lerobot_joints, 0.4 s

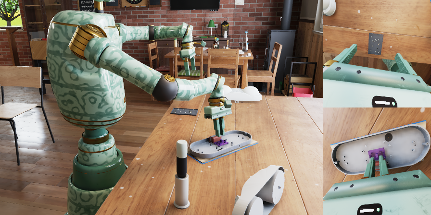R joints 66 21 -73 71 84 -107 140, 563 -169 62, 11 -17 -98, -85 -52 -1, 13. L joints 92 53 -83 110 116 -108 69, 488 249 248, 15 0 -99, -37 -93 -5, 110. Torso joints 332. Base. Camera 303 -1230 542, 1 95 -32, 100 -2 -2
{"right_j1.pos": 66.1, "right_j2.pos": 21.0, "right_j3.pos": -72.8, "right_j4.pos": 71.5, "right_j5.pos": 84.1, "right_j6.pos": -107.0, "right_j7.pos": 140.4, "right_grip.pos": 12, "left_j1.pos": 91.9, "left_j2.pos": 53.1, "left_j3.pos": -82.9, "left_j4.pos": 110.1, "left_j5.pos": 115.5, "left_j6.pos": -108.2, "left_j7.pos": 69.1, "left_grip.pos": 100, "t1.pos": 331.9, "forward.pos": 0.0, "left.pos": 0.0, "turn_left.pos": 0.0}

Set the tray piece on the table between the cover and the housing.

{"right_j1.pos": 68.3, "right_j2.pos": 21.9, "right_j3.pos": -72.4, "right_j4.pos": 75.4, "right_j5.pos": 88.5, "right_j6.pos": -112.3, "right_j7.pos": 144.8, "right_grip.pos": 41, "left_j1.pos": 91.9, "left_j2.pos": 53.1, "left_j3.pos": -82.9, "left_j4.pos": 110.1, "left_j5.pos": 115.5, "left_j6.pos": -108.2, "left_j7.pos": 69.1, "left_grip.pos": 100, "t1.pos": 331.9, "forward.pos": 0.1, "left.pos": 0.2, "turn_left.pos": 0.0}
